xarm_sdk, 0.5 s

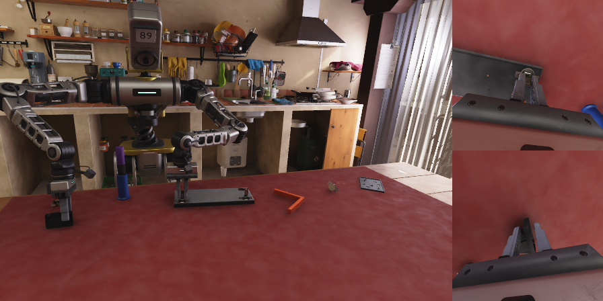R 455 -283 796, 21 0 -98, 98 0 21, 28. L 414 98 808, -2 -1 -100, -14 -99 1, 12. Base. Camera 1375 -46 1274, -91 30 -29, 30 95 3
right.set_servo_cartesian([454.9, -282.9, 795.7, 167.9, 0.0, 90.1])
right.set_gripper_position(216)
left.set_servo_cartesian([413.6, 98.0, 807.7, 179.3, 0.9, -8.2])
left.set_gripper_position(92)
base.move(0.0, 0.0, 0.0)

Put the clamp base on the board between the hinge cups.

right.set_servo_cartesian([455.5, -283.8, 795.3, 167.9, 0.0, 90.1])
right.set_gripper_position(0)
left.set_servo_cartesian([414.2, 98.6, 804.9, 179.4, 0.9, -8.1])
left.set_gripper_position(0)
